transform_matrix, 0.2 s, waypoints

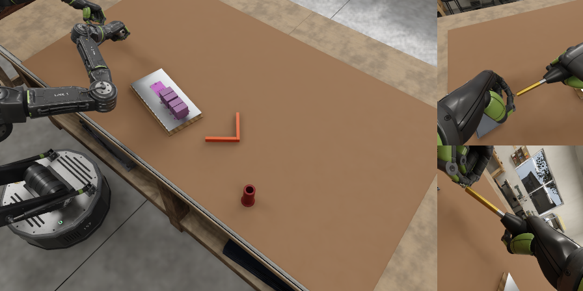R 615 -122 885, 43 -25 -87, 90 22 38, 0, tips 35 63 103, 20 36 70, 5 35 70, -9 31 64, -22 31 61. L 590 33 885, -26 -48 -84, -96 7 25, 0, tips 17 -40 106, 19 -51 108, 7 -45 62, -10 -43 56, -22 -42 51. Base. Camera -36 -1171 1863, 42 35 -84, 64 -77 0
right matrix: -0.092 0.900 0.426 0.615 0.944 0.215 -0.251 -0.122 -0.318 0.379 -0.869 0.885; gripper: 0.000; thumb: 0.035 0.063 0.103; index: 0.020 0.036 0.070; middle: 0.005 0.035 0.070; ring: -0.009 0.031 0.064; little: -0.022 0.031 0.061
left matrix: 0.063 -0.965 -0.256 0.590 -0.875 0.070 -0.478 0.033 0.479 0.254 -0.840 0.885; gripper: 0.000; thumb: 0.017 -0.040 0.106; index: 0.019 -0.051 0.108; middle: 0.007 -0.045 0.062; ring: -0.010 -0.043 0.056; little: -0.022 -0.042 0.051
base: 0.000 0.000 0.000

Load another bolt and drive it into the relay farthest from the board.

right matrix: -0.095 0.899 0.427 0.616 0.942 0.220 -0.254 -0.115 -0.323 0.378 -0.868 0.883; thumb: 0.034 0.066 0.102; index: 0.022 0.043 0.056; middle: 0.005 0.043 0.057; ring: -0.010 0.042 0.055; little: -0.022 0.040 0.051
left thumb: 0.020 -0.056 0.095; index: 0.022 -0.038 0.099; middle: 0.007 -0.044 0.063; ring: -0.010 -0.043 0.055
base: 0.000 0.000 0.001
